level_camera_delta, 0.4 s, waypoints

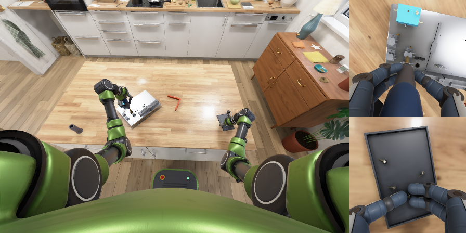R 426 871 423, 16 96 24, 98 -19 10, 1, tips 0 -10 129, 12 9 131, -12 9 131. L -350 704 509, -3 100 -1, 65 3 76, 19, tips 0 17 144, 12 -18 146, -12 -20 146. Base. Camera 876, 0 87 50, 100 0 0

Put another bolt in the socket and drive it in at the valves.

R500501500500500500499t500505498i500495498m500495498 L501504500500500500485t500472486i500522491m500528487 B500500500
